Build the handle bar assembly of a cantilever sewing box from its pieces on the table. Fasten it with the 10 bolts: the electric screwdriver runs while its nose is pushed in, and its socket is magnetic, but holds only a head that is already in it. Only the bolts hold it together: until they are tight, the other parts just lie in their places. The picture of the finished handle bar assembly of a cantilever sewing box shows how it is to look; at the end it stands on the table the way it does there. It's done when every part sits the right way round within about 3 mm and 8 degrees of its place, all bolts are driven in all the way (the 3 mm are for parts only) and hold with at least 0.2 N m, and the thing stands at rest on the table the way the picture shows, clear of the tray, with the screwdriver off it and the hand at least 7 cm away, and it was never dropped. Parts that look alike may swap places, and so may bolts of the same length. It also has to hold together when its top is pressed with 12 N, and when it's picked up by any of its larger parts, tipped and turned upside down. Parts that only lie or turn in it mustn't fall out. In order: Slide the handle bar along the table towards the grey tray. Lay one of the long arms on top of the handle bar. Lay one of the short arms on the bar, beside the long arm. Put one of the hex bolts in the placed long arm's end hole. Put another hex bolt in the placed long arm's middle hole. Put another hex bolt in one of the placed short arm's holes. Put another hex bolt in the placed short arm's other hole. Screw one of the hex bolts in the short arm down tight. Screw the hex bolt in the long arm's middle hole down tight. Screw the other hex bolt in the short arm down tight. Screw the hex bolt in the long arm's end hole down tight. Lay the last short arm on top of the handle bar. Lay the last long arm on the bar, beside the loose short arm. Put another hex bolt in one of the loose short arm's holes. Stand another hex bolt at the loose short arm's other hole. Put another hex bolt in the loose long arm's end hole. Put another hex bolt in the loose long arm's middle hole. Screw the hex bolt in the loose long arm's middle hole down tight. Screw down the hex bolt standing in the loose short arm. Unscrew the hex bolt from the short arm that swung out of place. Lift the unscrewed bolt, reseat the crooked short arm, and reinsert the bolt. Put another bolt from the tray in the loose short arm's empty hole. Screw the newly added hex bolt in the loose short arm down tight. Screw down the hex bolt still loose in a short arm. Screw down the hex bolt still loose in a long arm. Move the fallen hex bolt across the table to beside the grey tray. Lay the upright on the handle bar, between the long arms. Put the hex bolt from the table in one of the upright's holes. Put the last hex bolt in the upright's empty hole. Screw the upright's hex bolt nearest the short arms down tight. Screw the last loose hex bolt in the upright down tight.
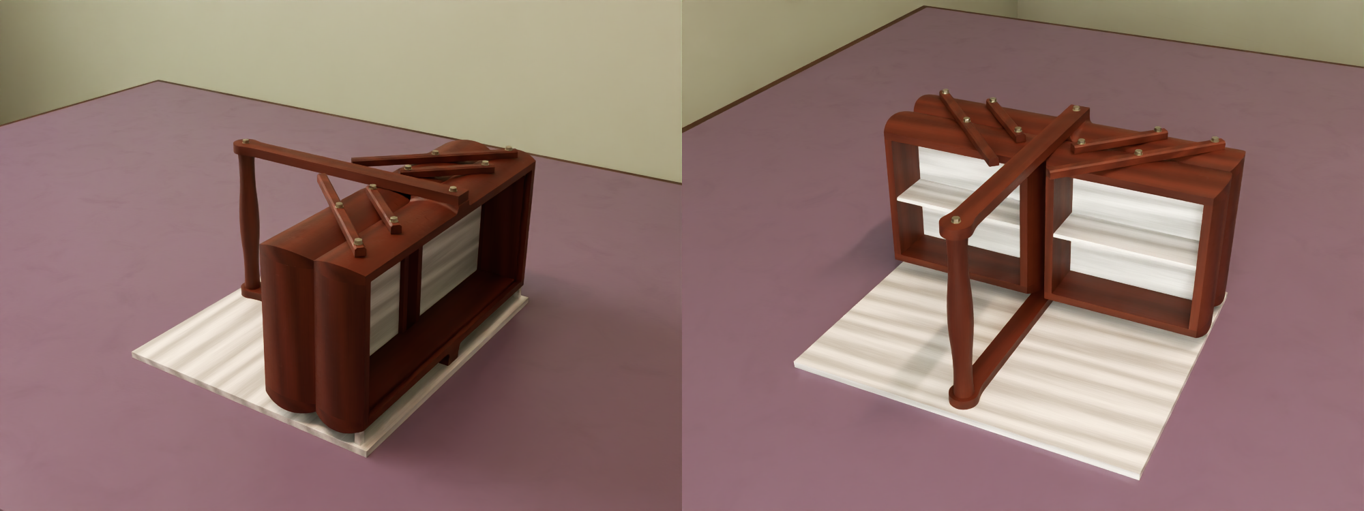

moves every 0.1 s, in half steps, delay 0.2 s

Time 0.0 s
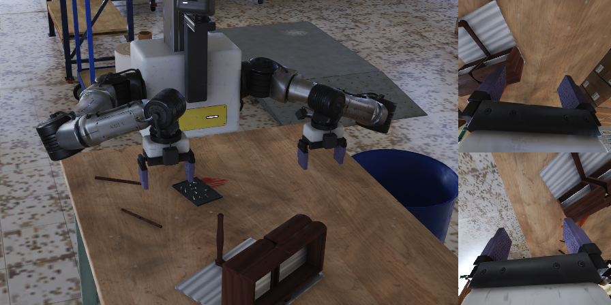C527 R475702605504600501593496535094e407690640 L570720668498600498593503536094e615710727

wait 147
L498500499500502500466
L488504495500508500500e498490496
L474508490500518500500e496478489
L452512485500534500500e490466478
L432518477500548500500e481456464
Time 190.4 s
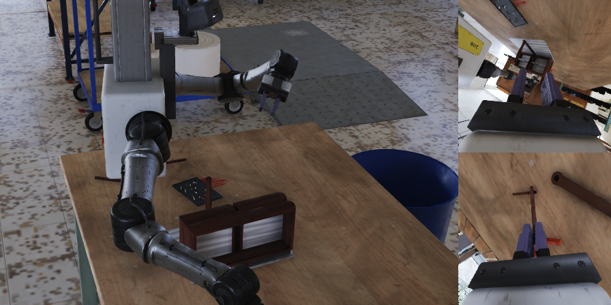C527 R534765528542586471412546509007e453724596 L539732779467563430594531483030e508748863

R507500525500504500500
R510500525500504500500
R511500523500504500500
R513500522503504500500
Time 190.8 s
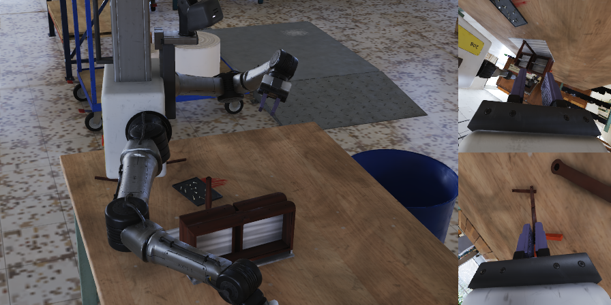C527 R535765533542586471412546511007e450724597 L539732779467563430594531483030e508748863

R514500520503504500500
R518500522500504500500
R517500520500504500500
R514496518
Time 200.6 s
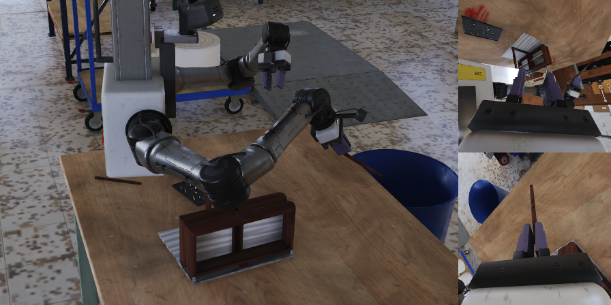C527 R584715679554583514493521402007e508704616 L542710775494576435587472460032e516733858

R443488580484462491500
R439490582484464491500
R439492585483464493500
R439490585483462493500e528470535
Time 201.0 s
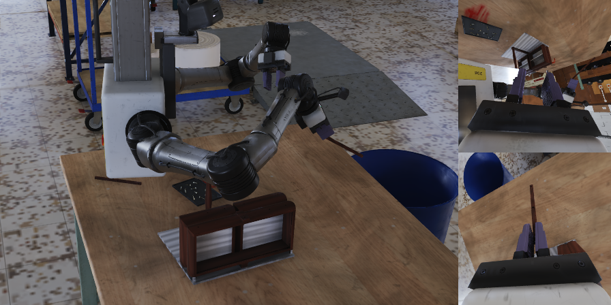C527 R571712699555581519525506403007e512700620 L542710775494576435587472460032e516733858

R439490585483462493500
R436492585484462491500
R434492583484462491500
R436490582483462493500e532460558
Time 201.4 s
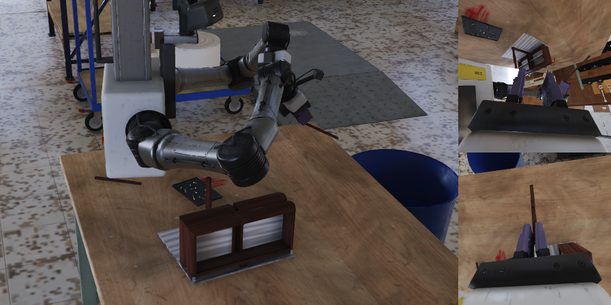C527 R560710715554581523548492412007e519693629 L542710775494576435587472460032e516733858

R437488583483462493500
R437488583484462491500
R438490579484464491500
R444490576485466492500e520460574
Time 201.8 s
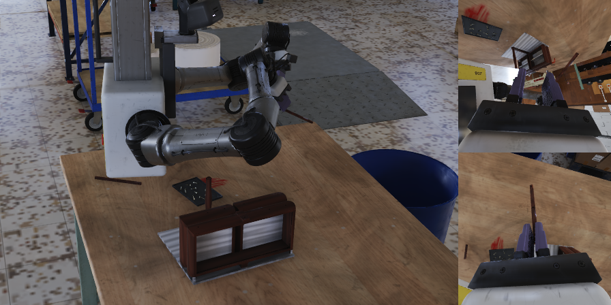C527 R546708734552581527569478431007e526685643 L542710775494576435587472460032e516733858

R453492565487470494500
R462492552488476495500
R473494537493482496500
R483496525496488499500
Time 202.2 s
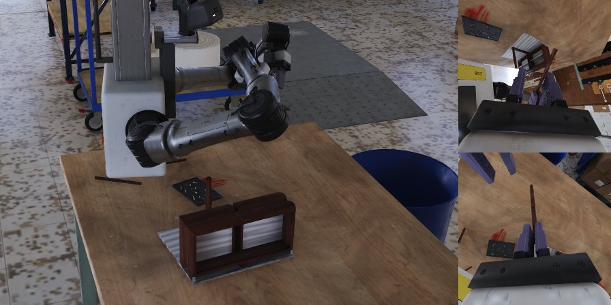C527 R534705750550581531583467455007e530677658 L542710776494576435587472460032e516733858

R491498513
hold
hold
hold
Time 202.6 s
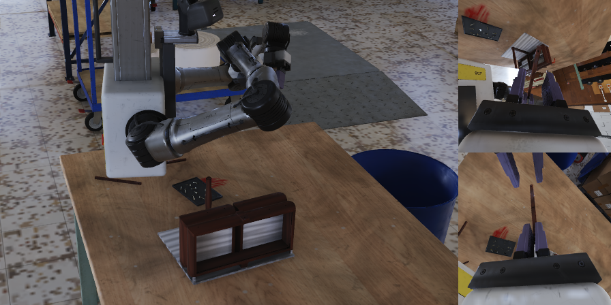C527 R532705754548582532585465460007e531676661 L542710775494576435587472460032e516733858

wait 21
L500504497
L499510492
L497520482
L498528475
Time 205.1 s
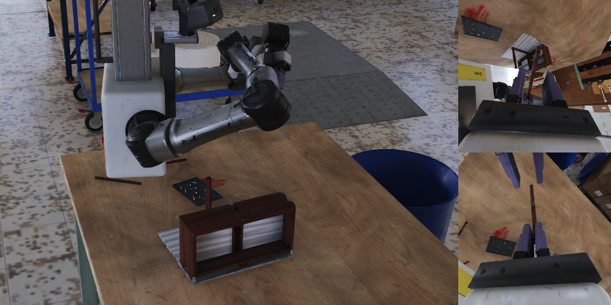C527 R532705754548582532585465460007e531676661 L542712774494576435587472460032e516734858

L498528475499500502500
L500524479
L500520484
L501514490
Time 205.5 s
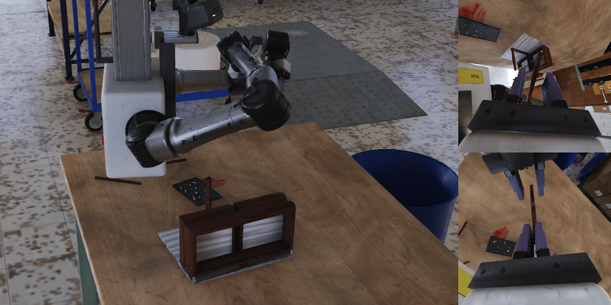C527 R532705754548582532585465460007e531676661 L542717769493575435587473460032e517737856

hold
L500502497
L500500500500500500468
hold
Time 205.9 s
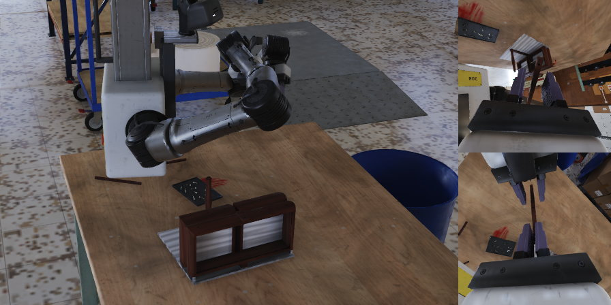C527 R532705754548582532585465460007e531676661 L542719768493575435587473460032e517738855

hold
hold
hold
hold
hold
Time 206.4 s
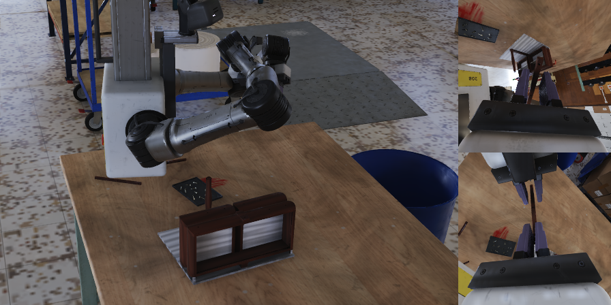C527 R532705754548582532585465460007e531676661 L542719768493575435587473460012e517738855

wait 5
L500500500500500500500
hold
R500500500498500499523
hold
hold
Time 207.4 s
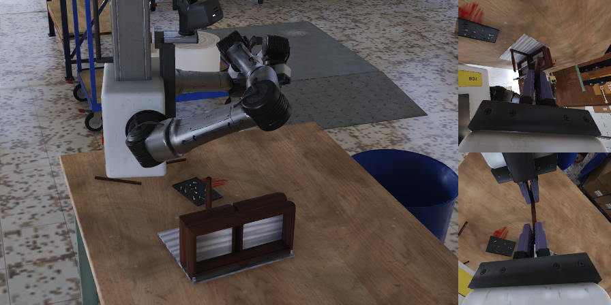C527 R532705754549581531585465460007e531676661 L542719768493575435587472459007e517739855

hold
hold
hold
hold
hold
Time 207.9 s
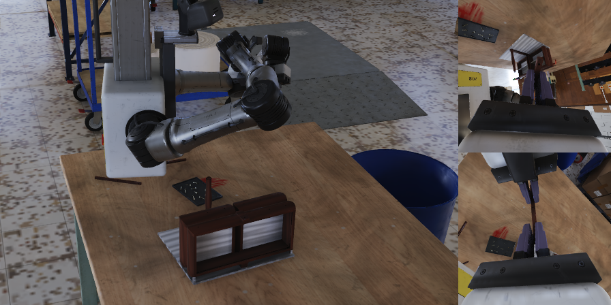C527 R532705754549581531585465460016e531676662 L542719768493575435587473460007e517738855

hold
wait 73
R497494497
R490484494
R478464486
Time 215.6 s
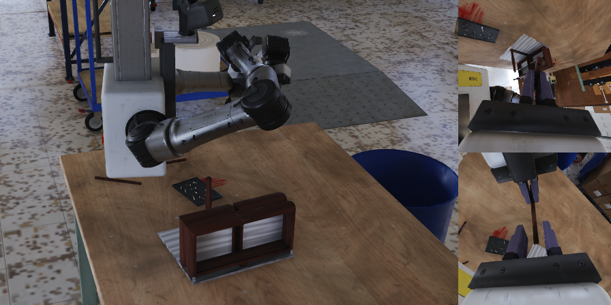C527 R532705754549581531585465460030e531676661 L542719768493575435587473459007e517738855

R469448478502500501512
R485454468504504501500
R514474457507512501500e480502453
R545496446510518504500
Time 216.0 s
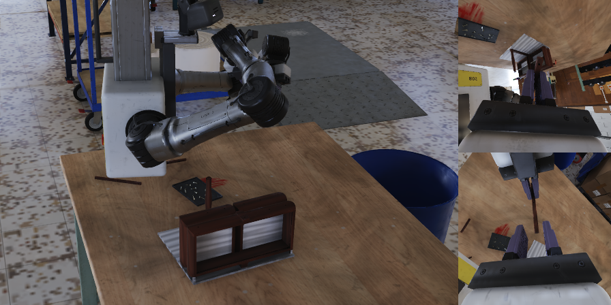C527 R527696750549581532584465459032e527672657 L542719768493575435587473459007e517738855

R567512436516524506500
R577522434519526506500
R578526436517528505500
R577528437516528506500e481548440
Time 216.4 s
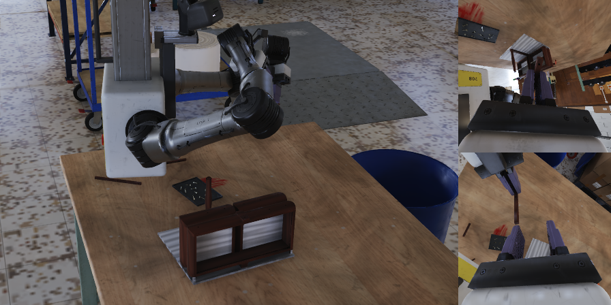C527 R540697736551579533577474442042e524681643 L542719768493575435587473460007e517738855

R577528437516528506500 L500500500
R577528434517528505500
R577526434517526505500
R574526434517526505500
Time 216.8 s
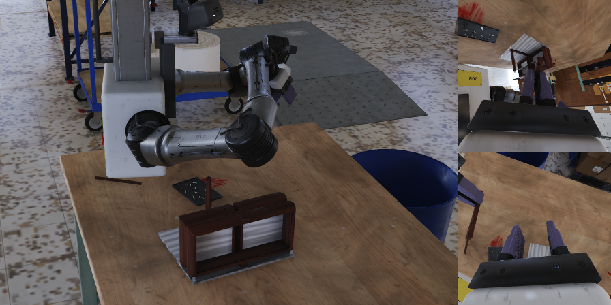C527 R554702724554578531566484426042e520692631 L542719768493575435587473460007e517738855

R575524433517528505500
R578524433517528505500e478530470
R581524435517528505500
R579526434517528505500
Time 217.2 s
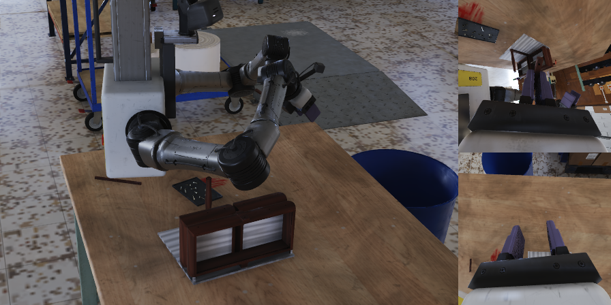C527 R573709707558576530547499412042e515700623 L542719768493575435587473459007e517739855

R579526431517528505500
R578528430517526505500
R576528431517526505500
R574528432516528506500e497514495
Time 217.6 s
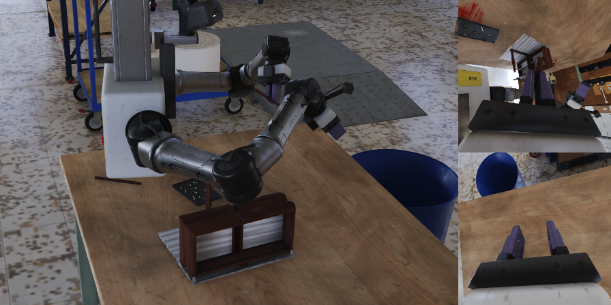C527 R588714694560575528531511405042e513707619 L542719768493575435587473459007e517739855

R566528431514528505500
R552526429511526502500
R538528427509524502500
R522530421506524502500
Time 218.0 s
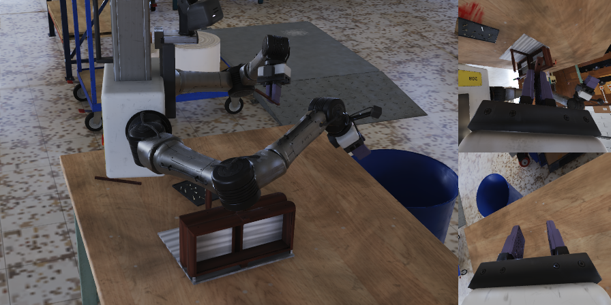C527 R602721679563574524511523403042e512710618 L542719768493575435587473459007e517738855

R510532419503522503500
R496532414502522501500
R486532410497522500500e454508467
R476534407494520500500
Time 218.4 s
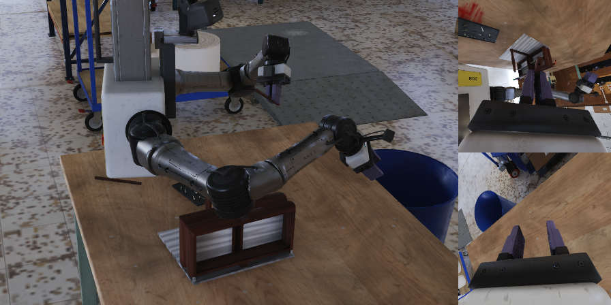C527 R606728659565574515491527404042e506714613 L542719768493575435587473459007e517739855

R470534407493518502500
R466536406493520502500
R464532407493520502500
R464532404493520502500
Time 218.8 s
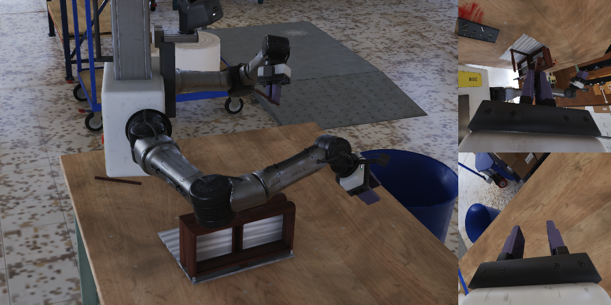C527 R601735641566575504479523405042e495716606 L542719768493575435587473459007e517738855

R464532404493518502500
R466534403493518502500
R466534403492520501500
R464534402492520501500
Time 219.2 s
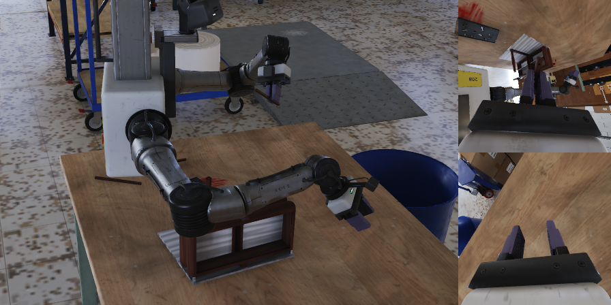C527 R591743618564576489463518409042e483718601 L542719768493575435587473459007e517738855

R463532403493520502500
R463532403493520502500
R461534402493520502500
R461536402493520502500
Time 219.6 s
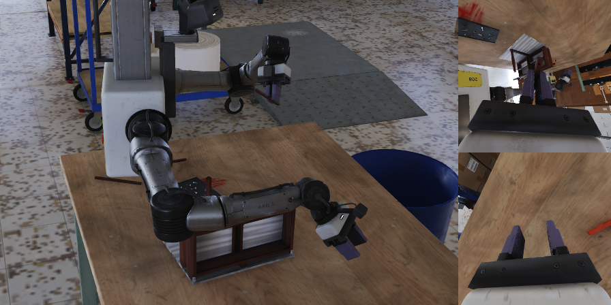C527 R584749599561575477451513414042e473719599 L542719768493575435587473460007e517738855

R464536402492518501500e470508495
R464534404492518501500
R464532407493520502500
R465530410494520500500
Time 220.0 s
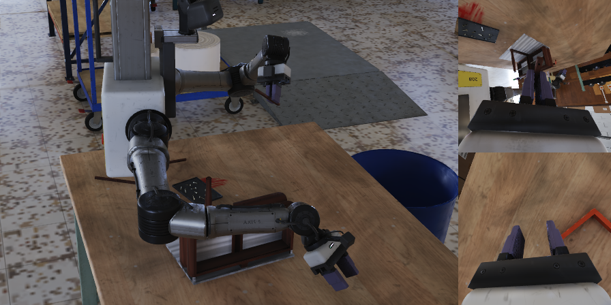C527 R575758575556574463438507422042e467720597 L542719768493576435587473459007e517739855

R463534409492520501500
R461534405492520501500
R460534406493520502500
R460534406493520502500
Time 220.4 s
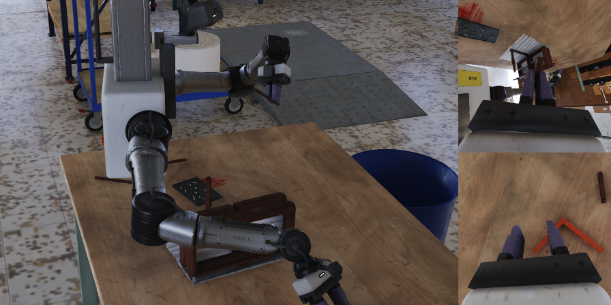C527 R568764558550572452428503430042e464720597 L542719768493575435587473459007e517739855

R463534406492520501500
R464532407492518501500
R466528411494518500500
R470524425494516500500
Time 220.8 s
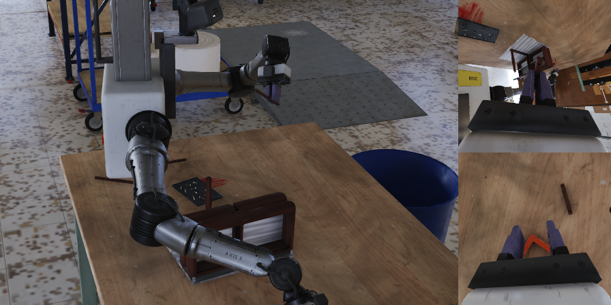C527 R558772534540570441418499443042e467721597 L542719768493575435587473459007e517739855

R475520441494512500500
R485514460496508502500
R490508475499506502500
R496504489
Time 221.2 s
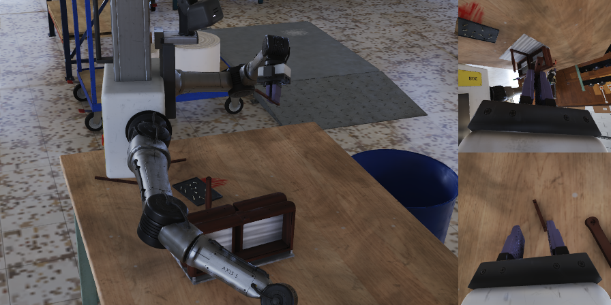C527 R552777521534568435413496451042e472723598 L542719768493575435587473459007e517739855

R500502494
hold
hold
hold
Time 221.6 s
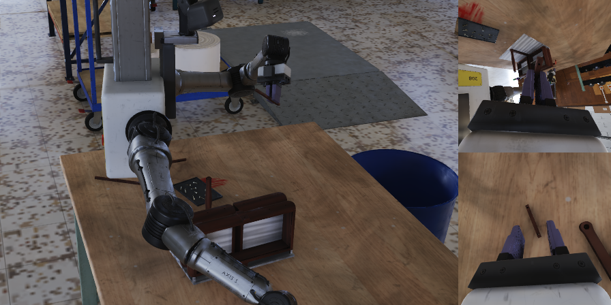C527 R552777519533568434412496452042e473724599 L542719768493575435587473459007e517739855

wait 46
R501504498500500500497
R504512493500500500507
R508522488
R509532487498500499500
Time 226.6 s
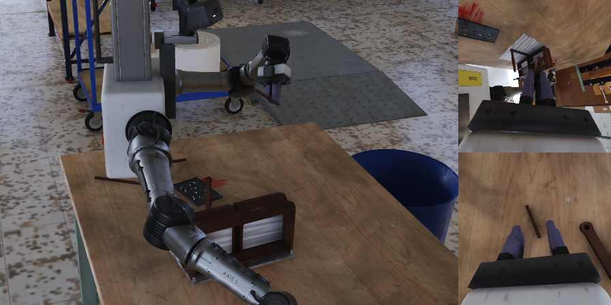C527 R552779518533568434412497452042e475724599 L542719768493575435587473459007e517739855

R508536488
R504530493
R501522496
R500514497
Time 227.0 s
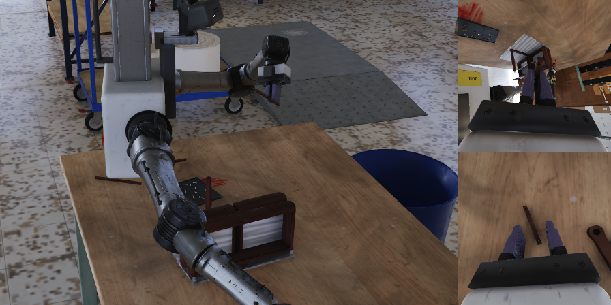C527 R554786516534567434412497452039e481728601 L542719768493576435587473459007e517739855

R503508500
R503504500
hold
hold
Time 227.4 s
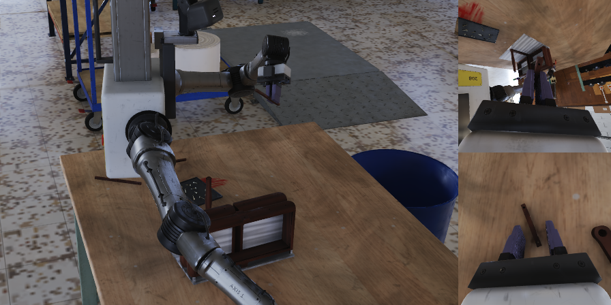C527 R554787516533567434412497452039e482729602 L542719768493575435587473459007e517739855

R500500500500500500461
hold
hold
hold
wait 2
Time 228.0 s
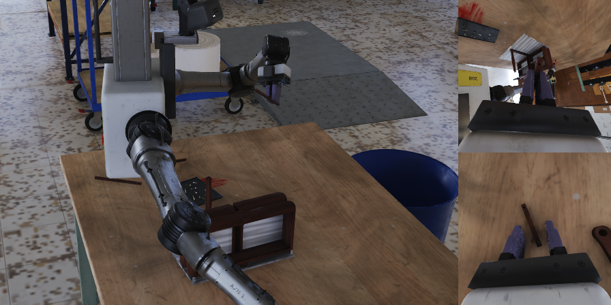C527 R554787516533567434412497452029e482729602 L542719768493575435587473459007e517739855

hold
hold
hold
hold
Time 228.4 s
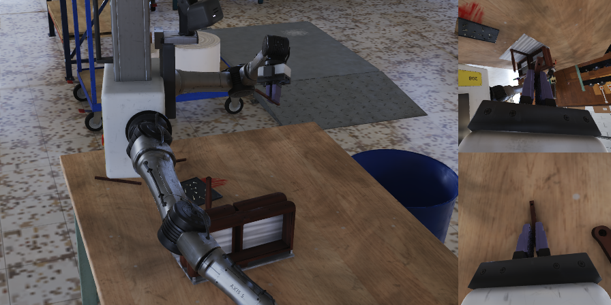C527 R554787516533567434412497452008e482729602 L542719768493575435587473459007e517739855

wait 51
R500500500 L500498500
R500496500 L500494500
R500488500e502486501 L500488500
R500480500 L500480500
R500474500e502472501 L500474500e499474502
R500468500e503466500 L500470500
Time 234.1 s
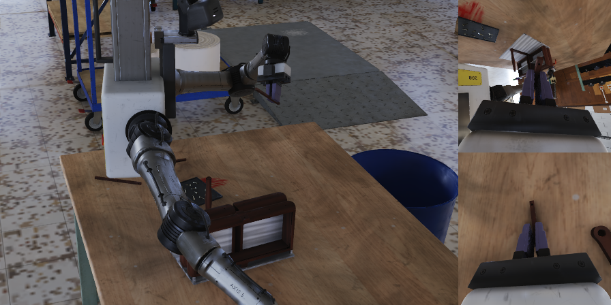C527 R554785516533567434412497452008e482727602 L542716768493575435587473459007e517736855

R500460500e504458501 L500462500
R502460501e502458501 L500458500e500458500
R500452500e500452500 L500450500e500452500
R498446499e500446500 L500446500e500446500
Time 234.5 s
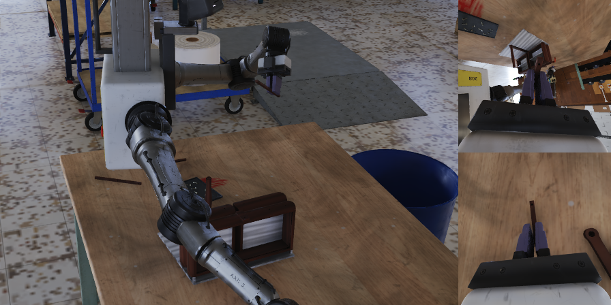C527 R554777516533567434412497452008e483719602 L542708768493575435587473459007e517728855

R500440500e502440501 L500442500e500442500
R500436500e502436501 L500438500e498438499
R500432500e502434501 L500432500e497432500
R500430500e503430503 L500428500e496428499
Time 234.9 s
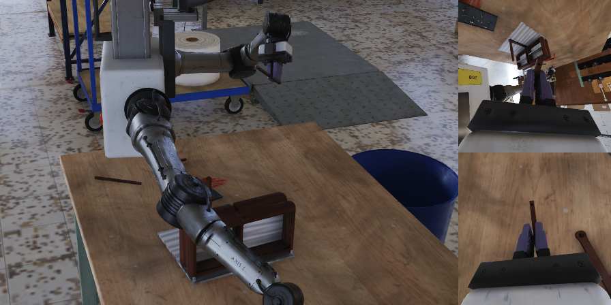C527 R554766516533567434412497452008e482706601 L542697768493575435587473459007e518715855

R500428500e503428503 L500426500e494426498
R500424500e502426504 L500426500e494424498
R500422500e502424504 L500424500e491422498
R499422502e503422505 L500422500e490422496
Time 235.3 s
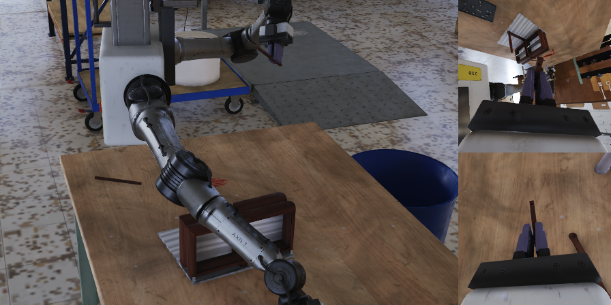C527 R554750516533567434412497452008e482690601 L542681768493575435587473460007e519699855

R497422500e506414505 L502420501e490422494
R499422502e510402506 L500420500e488422495
R499422502e512392508 L500422500e487422494
R496424502e515382508 L500424500e487424494
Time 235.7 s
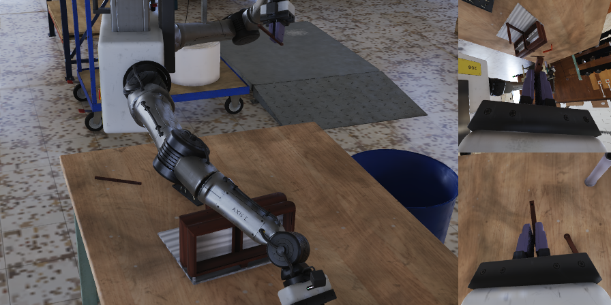C527 R554732515532568434412496453008e481678601 L542664768493575435587473459007e519682856

R495426503e516374509 L500426500e487428494
R495428503e516366509 L500428500e487430494
R493430505e516360509 L500430500e487432494
R493436505e519354509 L501434498e487436494
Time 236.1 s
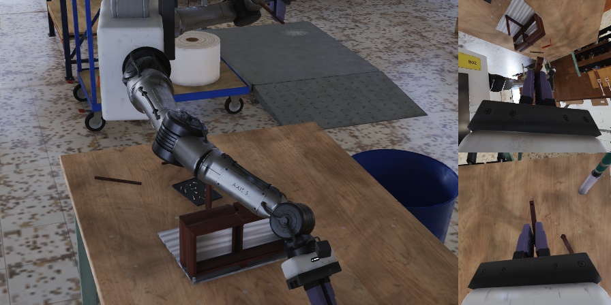C527 R555716515532569435412496453008e480666601 L542647768493575435587473459007e519665856

R493440505e519352509 L500438500e490440494
R492444506e519350509 L500444500e488446495
R492448506e517350507 L500448500e488450495
R492456506e517352507 L500454500e490454494
